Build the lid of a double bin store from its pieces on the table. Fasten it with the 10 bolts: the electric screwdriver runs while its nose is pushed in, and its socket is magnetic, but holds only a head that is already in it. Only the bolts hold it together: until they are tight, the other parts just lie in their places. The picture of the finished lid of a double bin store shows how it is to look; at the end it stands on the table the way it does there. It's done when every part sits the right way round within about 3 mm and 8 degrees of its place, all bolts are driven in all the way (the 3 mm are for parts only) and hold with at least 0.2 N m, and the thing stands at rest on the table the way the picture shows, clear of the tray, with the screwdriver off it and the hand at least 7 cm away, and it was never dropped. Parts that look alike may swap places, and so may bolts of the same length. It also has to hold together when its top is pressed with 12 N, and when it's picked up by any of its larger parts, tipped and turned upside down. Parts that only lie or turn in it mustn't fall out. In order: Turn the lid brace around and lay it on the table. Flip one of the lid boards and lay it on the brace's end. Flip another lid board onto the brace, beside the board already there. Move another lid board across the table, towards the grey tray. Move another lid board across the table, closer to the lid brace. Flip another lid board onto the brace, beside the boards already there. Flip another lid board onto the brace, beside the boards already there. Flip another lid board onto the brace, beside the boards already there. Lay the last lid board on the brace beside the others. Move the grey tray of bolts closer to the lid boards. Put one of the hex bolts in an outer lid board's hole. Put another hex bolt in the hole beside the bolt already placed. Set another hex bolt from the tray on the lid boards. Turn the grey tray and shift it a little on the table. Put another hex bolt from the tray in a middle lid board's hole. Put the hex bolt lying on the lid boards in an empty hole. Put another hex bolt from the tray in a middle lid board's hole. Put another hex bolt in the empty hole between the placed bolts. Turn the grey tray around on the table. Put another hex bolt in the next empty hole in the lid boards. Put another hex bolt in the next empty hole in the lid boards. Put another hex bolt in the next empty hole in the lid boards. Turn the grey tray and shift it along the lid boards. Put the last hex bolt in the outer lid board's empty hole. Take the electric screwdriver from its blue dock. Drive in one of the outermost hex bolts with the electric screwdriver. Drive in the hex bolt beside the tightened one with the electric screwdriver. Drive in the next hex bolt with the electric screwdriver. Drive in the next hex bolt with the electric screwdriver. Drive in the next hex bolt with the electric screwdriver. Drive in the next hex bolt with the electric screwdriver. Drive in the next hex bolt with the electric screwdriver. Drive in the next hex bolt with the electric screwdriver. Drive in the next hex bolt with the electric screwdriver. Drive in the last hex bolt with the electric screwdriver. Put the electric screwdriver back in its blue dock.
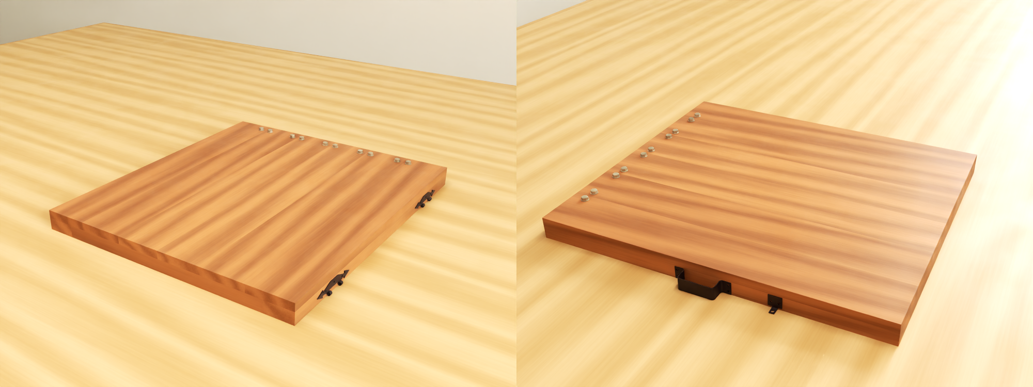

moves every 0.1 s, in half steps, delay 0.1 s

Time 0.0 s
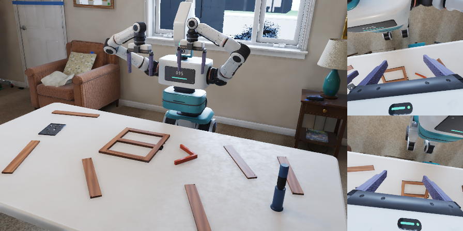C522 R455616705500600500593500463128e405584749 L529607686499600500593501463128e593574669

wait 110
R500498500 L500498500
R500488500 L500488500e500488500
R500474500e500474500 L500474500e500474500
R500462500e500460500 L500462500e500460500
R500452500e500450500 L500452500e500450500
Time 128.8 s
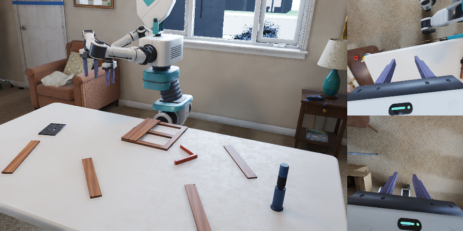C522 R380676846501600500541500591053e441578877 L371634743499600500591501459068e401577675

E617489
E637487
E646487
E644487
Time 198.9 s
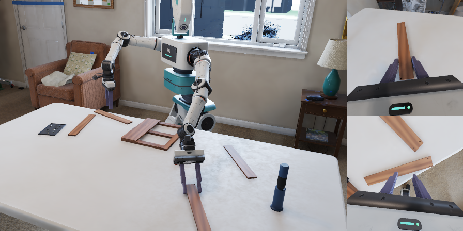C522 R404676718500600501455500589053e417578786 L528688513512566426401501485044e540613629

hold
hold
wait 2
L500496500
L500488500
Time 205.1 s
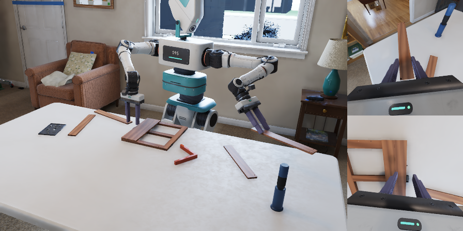C522 R455676653500600501411500545053e432583719 L625652594552567447429500429044e641590682

R484500510500502500500 L478498489500502497500 B500500558
R478500514500506500500 L469498481500506497500 B500500549
R473500515499508499500 L463500475500508500500 B500500538
R468500518499508498500 L454500469500508500500 B500500527
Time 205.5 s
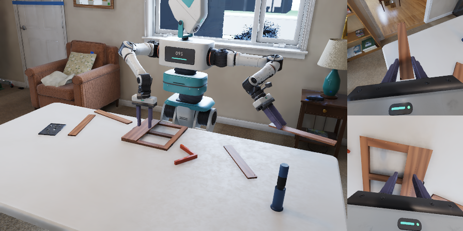C522 R468676645500600501406500534053e435582707 L644652607558567454438500421044e650592696

R461500522500510500500 L447498464500508500500 B500500515
R458500521500510500500e468482518 L443498461499510498500e479502458
R462500520500508500500 L449498464499510498500
R472502517500506500500 L463500476500508500500
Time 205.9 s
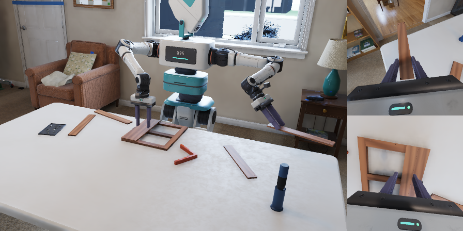C522 R463675648500600500407500538053e430578708 L636652601557567452435501424044e647593689

R487502510500504500500 L482500486
R495498504 L492498493
hold
hold
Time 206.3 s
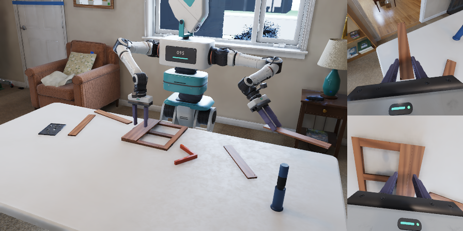C522 R461676649500600500408500540053e428578709 L633652599556567451433501425044e646593688

L501500502
hold
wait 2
E491502
E468507
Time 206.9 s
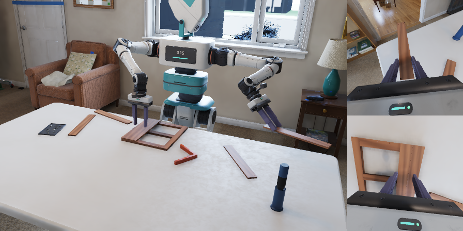C522 R461676649500600500408500539053e428578709 L634652600556567451433500425044e646593688

E437514
E405521
E378527
E360531
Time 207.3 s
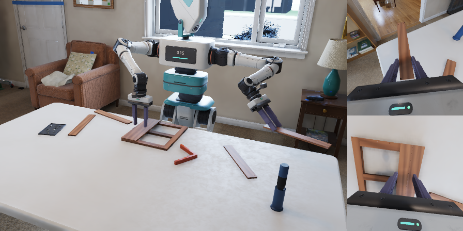C522 R461676649500600500408500539053e428578709 L634652600556567451433500425044e646593688

E351533
E353533
E366530
E388525
